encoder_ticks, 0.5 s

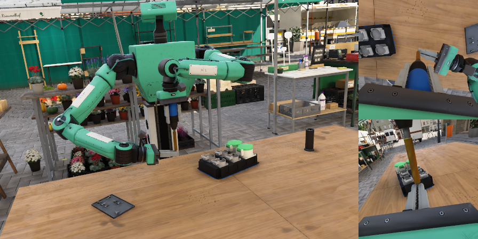R joints 31 48 -55 96 -40 45 -95, 536 -120 129, 9 98 -15, 100 -9 -1, 3. L joints 84 3 -80 87 83 -99 83, 540 -111 277, 0 0 -100, 0 -100 0, 36. Torso joints 672. Base. Camera 1671 -445 600, -92 29 -27, 32 94 -7
2397,2597,1424,3140,1591,2564,971,3,3001,2083,1135,3035,2992,923,2988,36,672,0,0,2048

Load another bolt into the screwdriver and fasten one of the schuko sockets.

2395,2597,1428,3142,1594,2564,966,0,2997,2081,1132,3034,2988,927,2989,0,672,0,0,2048
